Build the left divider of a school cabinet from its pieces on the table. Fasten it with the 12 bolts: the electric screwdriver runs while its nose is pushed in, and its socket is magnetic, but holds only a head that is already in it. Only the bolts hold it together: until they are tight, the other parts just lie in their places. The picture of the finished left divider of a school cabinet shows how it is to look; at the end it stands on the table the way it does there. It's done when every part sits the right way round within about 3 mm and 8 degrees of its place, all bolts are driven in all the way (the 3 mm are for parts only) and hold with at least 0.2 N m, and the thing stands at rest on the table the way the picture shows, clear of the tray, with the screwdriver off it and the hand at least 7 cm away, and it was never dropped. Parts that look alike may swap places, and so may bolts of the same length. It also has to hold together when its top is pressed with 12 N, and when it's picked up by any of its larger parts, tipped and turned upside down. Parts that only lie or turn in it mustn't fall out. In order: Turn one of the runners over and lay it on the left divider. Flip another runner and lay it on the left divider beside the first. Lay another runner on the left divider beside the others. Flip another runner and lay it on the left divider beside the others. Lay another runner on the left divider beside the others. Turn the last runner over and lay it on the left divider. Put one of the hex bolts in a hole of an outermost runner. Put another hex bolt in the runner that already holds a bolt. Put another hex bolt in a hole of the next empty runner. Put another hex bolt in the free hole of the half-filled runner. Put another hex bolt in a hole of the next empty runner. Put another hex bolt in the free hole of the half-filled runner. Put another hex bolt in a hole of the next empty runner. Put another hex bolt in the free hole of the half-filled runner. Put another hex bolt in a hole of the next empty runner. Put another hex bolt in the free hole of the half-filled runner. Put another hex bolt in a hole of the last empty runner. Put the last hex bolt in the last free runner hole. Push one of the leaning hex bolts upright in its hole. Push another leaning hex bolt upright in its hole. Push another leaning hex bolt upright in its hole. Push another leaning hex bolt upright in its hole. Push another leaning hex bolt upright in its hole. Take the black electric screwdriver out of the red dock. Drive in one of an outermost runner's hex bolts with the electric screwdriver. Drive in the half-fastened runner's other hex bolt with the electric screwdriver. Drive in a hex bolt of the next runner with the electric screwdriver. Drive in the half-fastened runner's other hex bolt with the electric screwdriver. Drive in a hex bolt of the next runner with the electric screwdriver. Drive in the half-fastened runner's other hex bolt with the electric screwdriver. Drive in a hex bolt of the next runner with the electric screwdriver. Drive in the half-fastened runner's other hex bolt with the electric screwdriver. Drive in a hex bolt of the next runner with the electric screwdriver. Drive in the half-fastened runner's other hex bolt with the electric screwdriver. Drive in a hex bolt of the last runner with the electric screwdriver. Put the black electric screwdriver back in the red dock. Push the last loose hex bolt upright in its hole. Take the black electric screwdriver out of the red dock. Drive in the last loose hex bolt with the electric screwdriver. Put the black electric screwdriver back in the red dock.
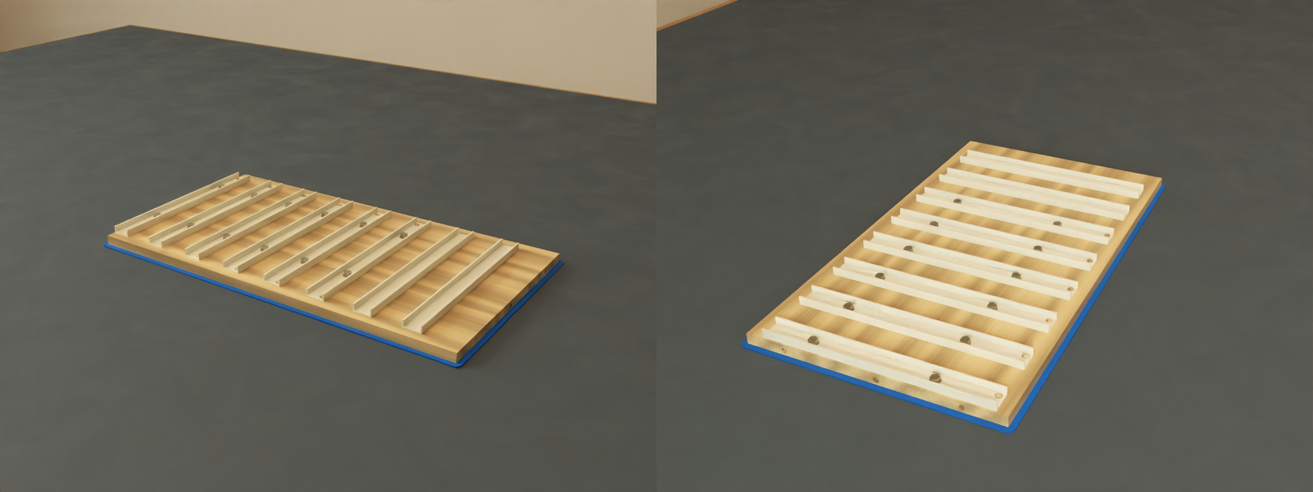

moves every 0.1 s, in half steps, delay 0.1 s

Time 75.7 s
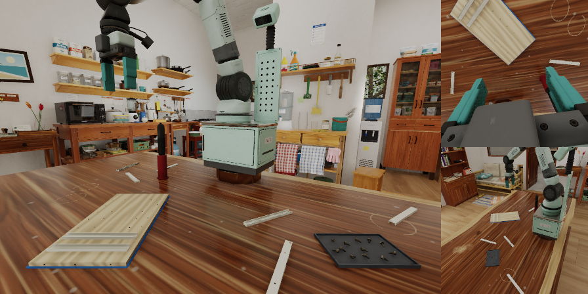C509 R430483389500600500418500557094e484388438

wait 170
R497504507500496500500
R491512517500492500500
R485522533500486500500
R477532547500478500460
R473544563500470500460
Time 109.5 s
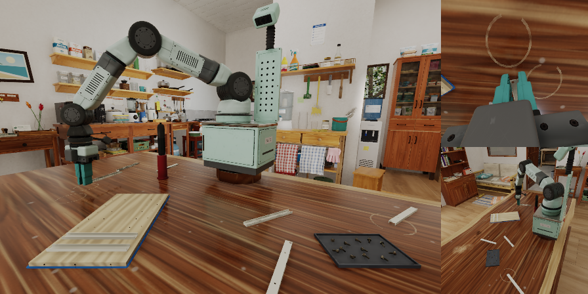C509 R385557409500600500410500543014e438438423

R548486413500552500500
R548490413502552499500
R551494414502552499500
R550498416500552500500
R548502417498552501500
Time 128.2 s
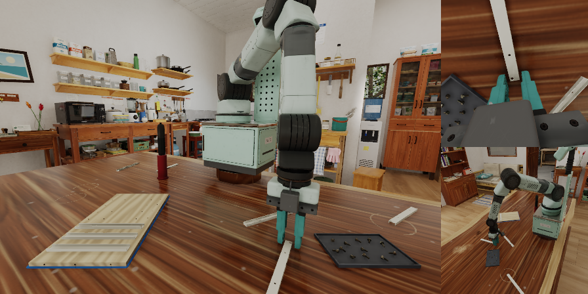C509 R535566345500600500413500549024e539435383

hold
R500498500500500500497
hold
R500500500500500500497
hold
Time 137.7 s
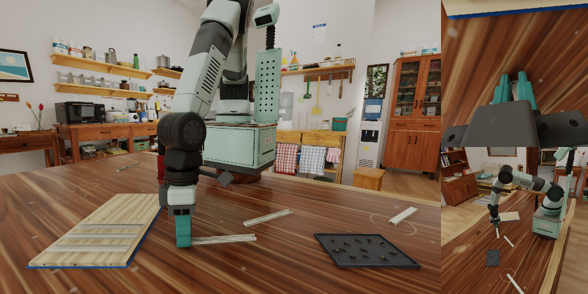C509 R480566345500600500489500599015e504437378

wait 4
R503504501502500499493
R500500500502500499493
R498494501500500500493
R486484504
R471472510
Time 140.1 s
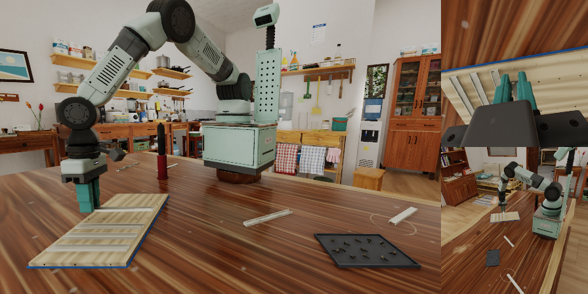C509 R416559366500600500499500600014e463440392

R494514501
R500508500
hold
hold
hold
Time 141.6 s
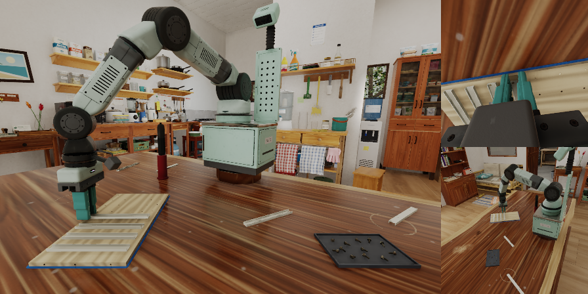C509 R415563366500600500500500600014e462443392

R500502500
R500502500
hold
R500502500
R500504500
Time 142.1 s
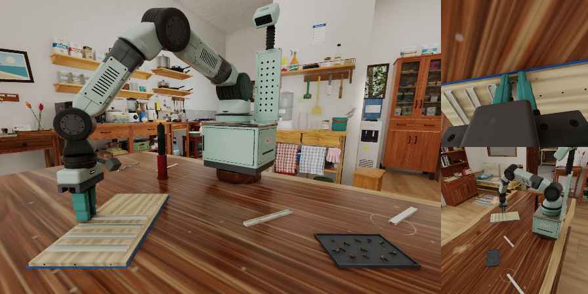C509 R415563366500600500500500600014e462444392

hold
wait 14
R502502499500500500514
R502502499500500500513
hold
hold
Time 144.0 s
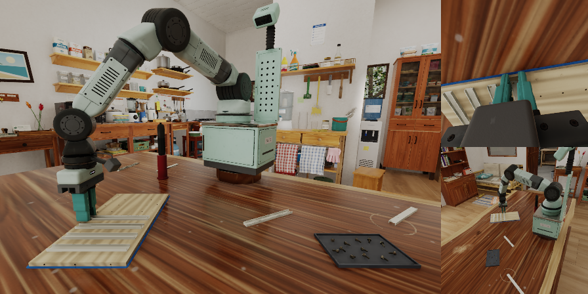C509 R415564366500600500500500600014e462444392

hold
R500496500
R500490500
R510480501500498500500
R528470500500496500512
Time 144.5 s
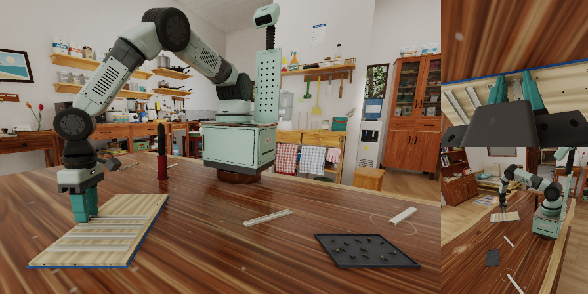C509 R415563366500600500500500600027e463442392

R552462501500494500500
R572460503500492500500
R591460504500490500500
R604462503500490500500
R610468504502490499500
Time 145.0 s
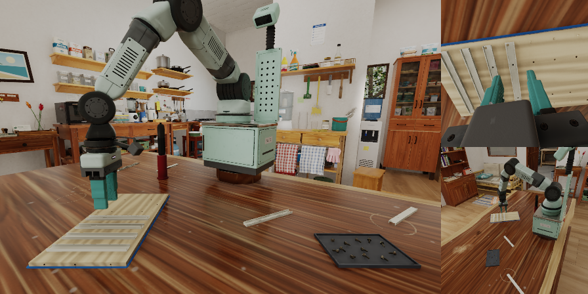C509 R434552366500600499493501600039e475426393

R608474505502488499500
R608480505500488500500
R606482506500488500500
R605484507502488499500
R606488509502488499500
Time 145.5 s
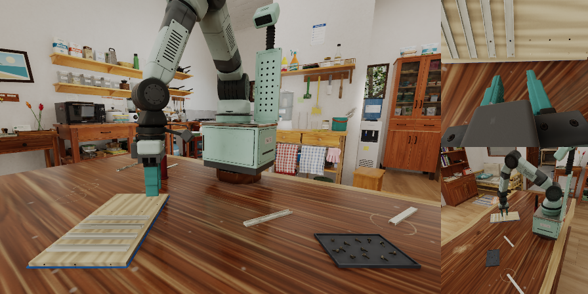C509 R460546368499600499483500599039e489416394

R605492507500488500500
R607494503500488500500
R613496505502488499500
R612496507500488500500
R612496507499488498500
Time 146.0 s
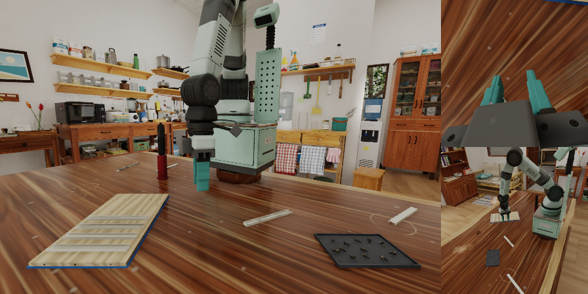C509 R489544370500600500472500596039e507410395

R609498502499488498500
R610502501502488499500
R607508503502488499500
R603514504500490500500
R590518502500490500500
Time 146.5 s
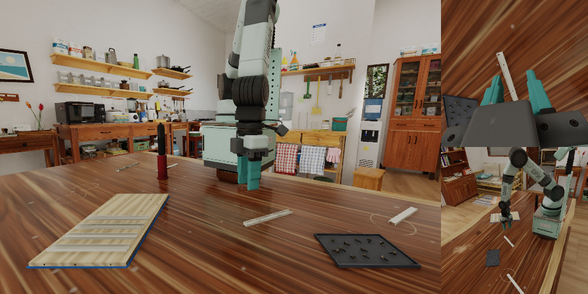C509 R519544371500600500461500592039e527409397

R568516501500492500500
R543510502500496500500
R522504501499498498500
R509502499
hold
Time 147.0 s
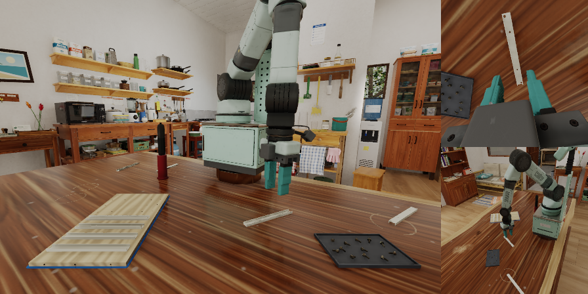C509 R535548372500600500456500590039e539412398

R500500500
hold
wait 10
R500502500500500500488
R497512499
R493526497
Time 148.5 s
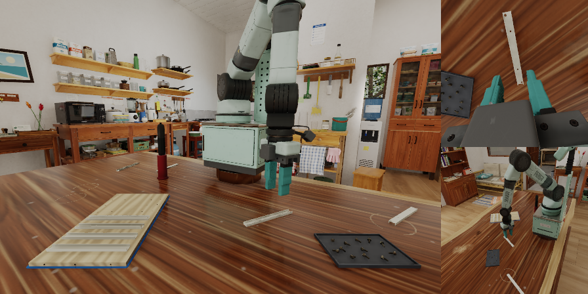C509 R535548372500600500456500590039e538412398

R488544496
R484556493
R484560493
R487552494
R492534498
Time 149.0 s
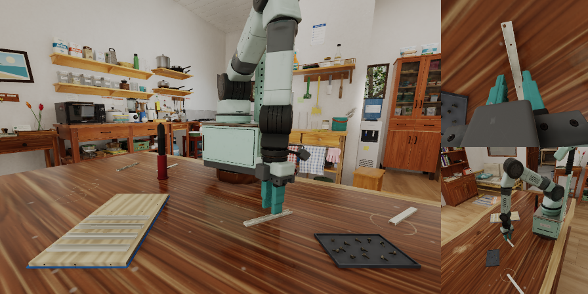C509 R532563370500600500456500590027e533424387

R496518500
R498510501
R501508502
hold
R498502501
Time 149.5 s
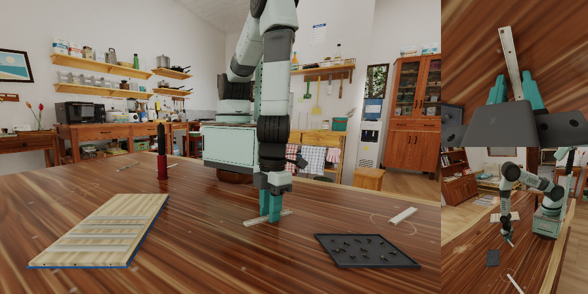C509 R531566370500600500456500590027e531427385

R498502501500500500474
hold
hold
hold
hold
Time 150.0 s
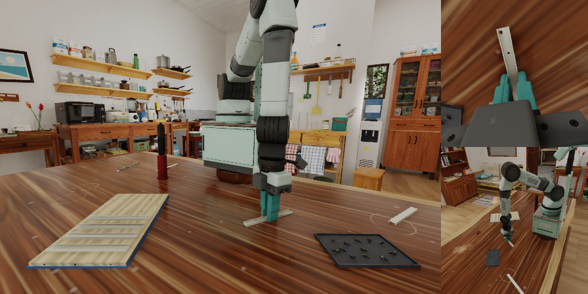C509 R531566370500600500456500590014e531427385

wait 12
R500496500
R500492500500498500500
R491484496500492500500
R479478492500484500500
R463474485500472500500
R448474475501462502500
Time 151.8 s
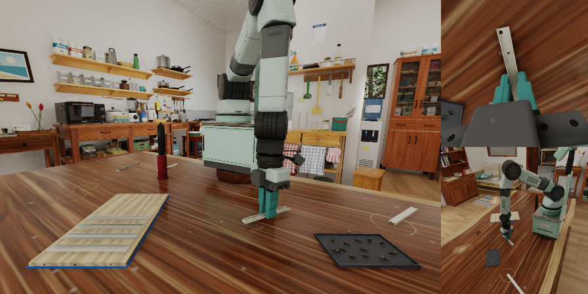C509 R529563369500600500450501587014e529424386

R438476470501454502500
R433480470500448500500
R433484475500448500500
R434484479500448500500
R431486483500448500500
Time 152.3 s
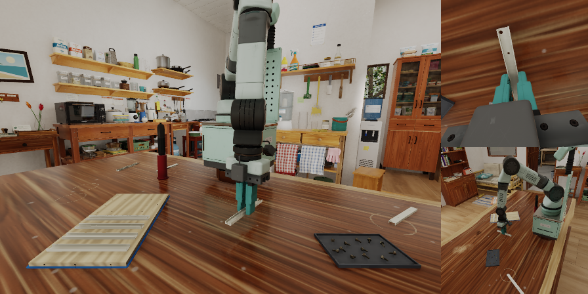C509 R513557362500600500419500558014e517420387

R432494485500448500500
R433498486500448500500
R433496489500448500500
R435494493500448500500
R434494495500448500500
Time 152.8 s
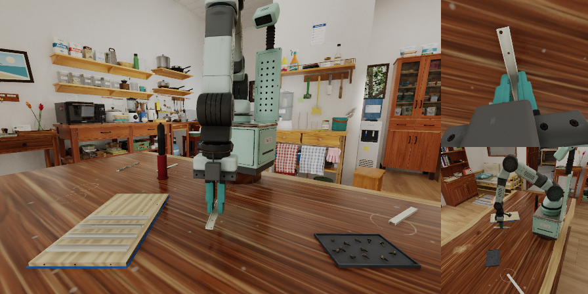C509 R493555358500600500400500507014e496420389

R436496499500448500500
R439500499500448500500
R438502505500448500500
R437502508500448500500
R437502512500448500500
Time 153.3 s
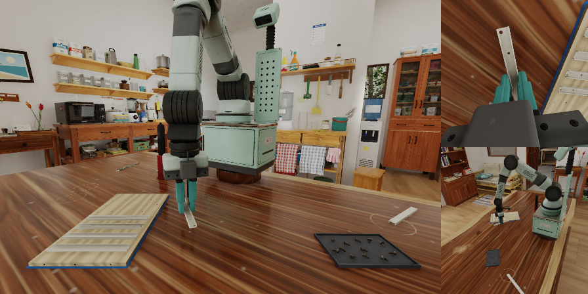C509 R475554358500600500409500459014e479422393

R436500518500448500500e445506526
R433500521498448501500
R435500523500448500500
R434504526500448500500
R436506525500448500500
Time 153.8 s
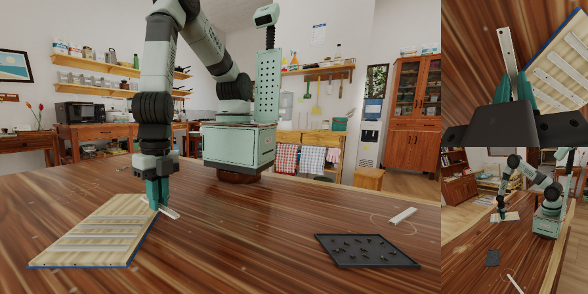C509 R459554363500600500436500423014e467423400

R435510527500448500500
R432514531500448500500
R436518536500450500500
R443520534500454500500
R459520525500466500500
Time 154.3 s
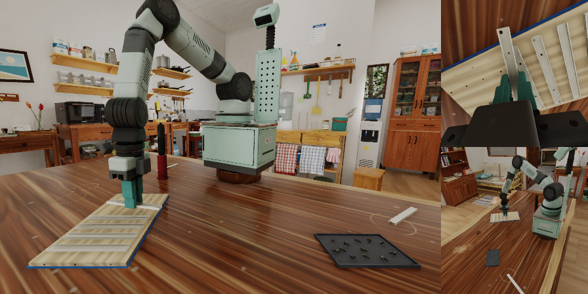C509 R441558371500600500480500402014e451429411

R469520519498476501500
R483518510498486501500
R493514504
hold
R500502500
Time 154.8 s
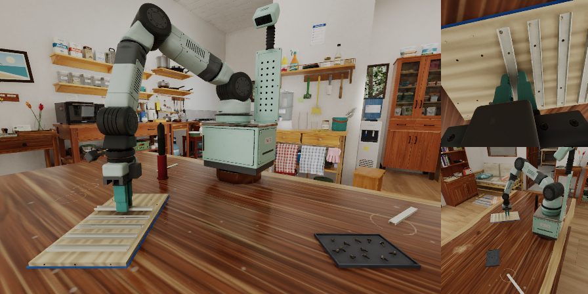C509 R434563375500600500500500400014e444434415

hold
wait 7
R500502500
R500504500
R501504502
R503504501
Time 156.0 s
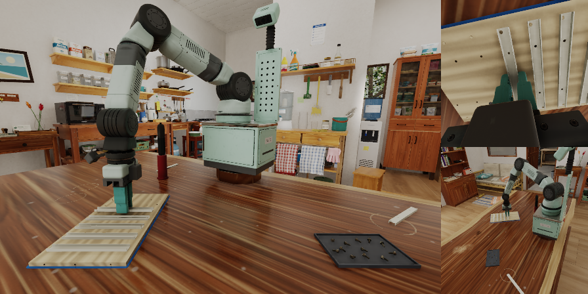C509 R434563375500600500499500400014e444434415

hold
R500502500
R500502500
R500504500
hold
hold
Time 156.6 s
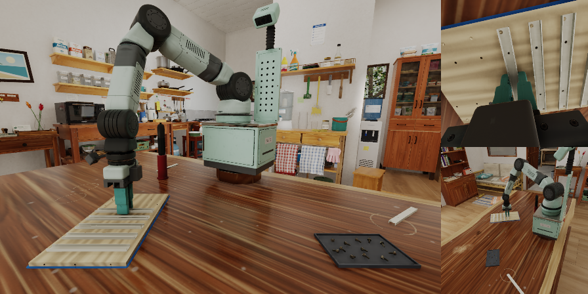C509 R434564375500600500500500400014e444435415

hold
hold
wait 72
R500502500500500500515
R500502500500500500513
hold
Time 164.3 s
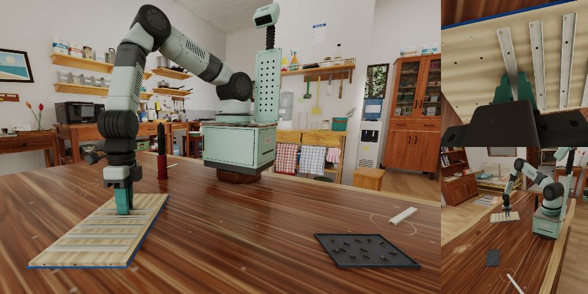C509 R434564375500600500500500400024e444435415

hold
hold
R498498501
R497492502
R488480512500506500500
R479472527500512500512
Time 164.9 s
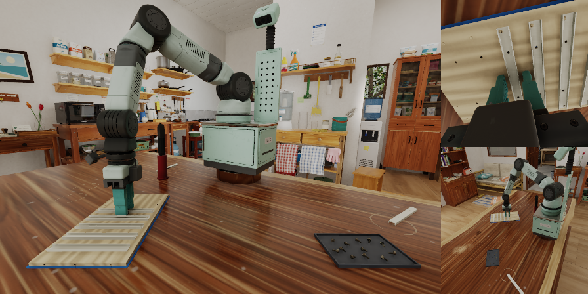C509 R434563376500600500499500400027e444433416

R463466548500518500500
R451466562500524500500
R445472575500530500500
R442478582500534500500
R439480585500536500500
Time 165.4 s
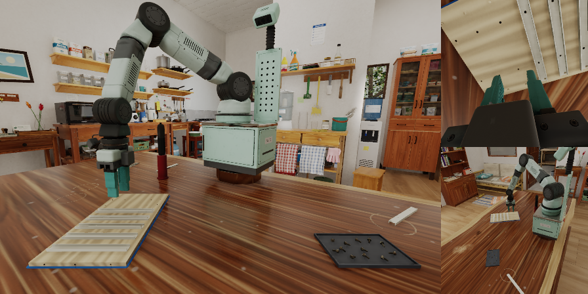C509 R424555389500600500481500402039e441427428

R441484589500538500500
R446486593500540500500
R453486596500540500500
R465488598500542500500
R476490603500544500500
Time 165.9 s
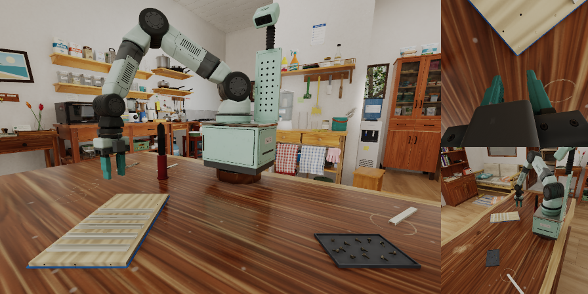C509 R408550416500600500444499417039e437422449

R485494603502542499500
R488496608502544499500
R497496604500544500500
R505498609500548500500
R514498606500546500500
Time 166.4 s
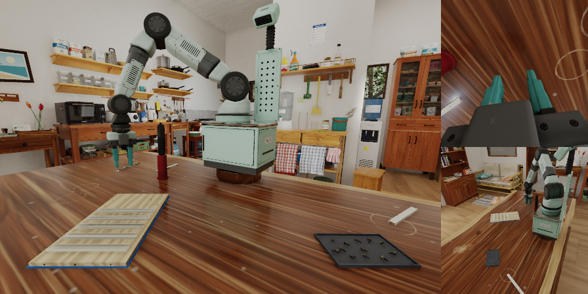C509 R404549442500600500417500444039e438418462

R520498607500544500500
R526502606500544500500
R531508603502544499500
R542508596502542499500
R556506593500542500500
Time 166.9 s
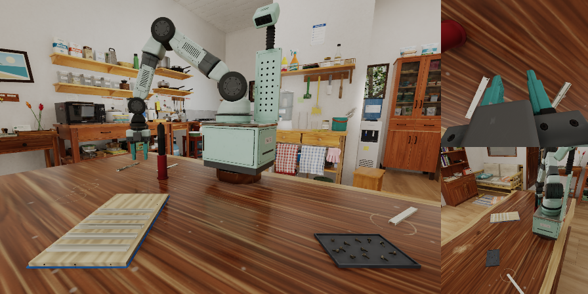C509 R411550473500600500401500488039e442415480

R562506584500540500500
R564512583500538500500
R565518585500536500500
R566520582502536499500
R566522575502532499500
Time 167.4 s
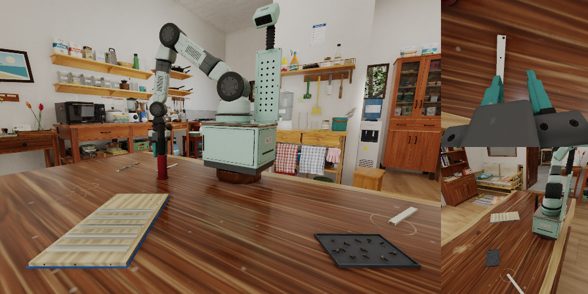C509 R427552495500600500402500521039e447415492

R566526568500528500500
R556526550499522498500
R539524535500516500500
R520518518500508500500
R507512508
